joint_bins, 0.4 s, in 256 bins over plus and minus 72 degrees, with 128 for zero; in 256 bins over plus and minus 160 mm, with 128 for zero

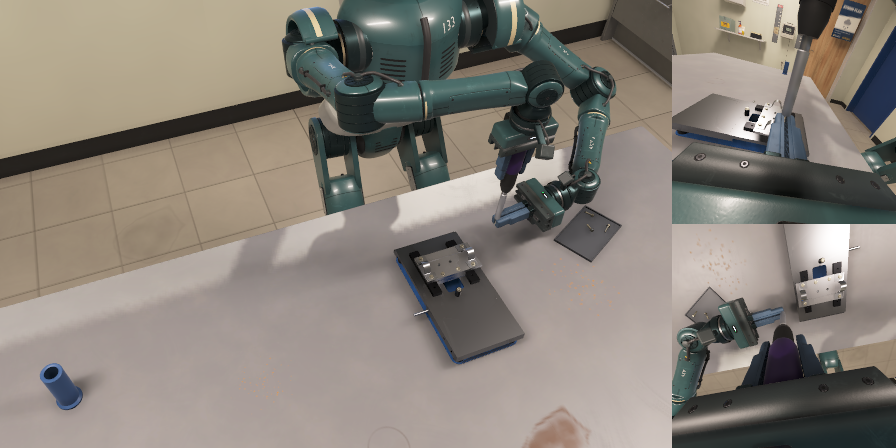R joints 106 3 -89 77 -71 96 -106, 431 55 277, -7 0 -100, 1 -100 0, 34. L joints 37 49 -58 96 -35 47 -95, 433 64 128, 4 -99 -10, -100 -4 0, 2. Torso joints 352. Base. Camera 1119 -560 1091, -62 23 -75, 35 94 0

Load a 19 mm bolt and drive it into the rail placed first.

129 128 128 128 129 128 128 0 128 128 128 128 128 128 128 0 128 128 128 128
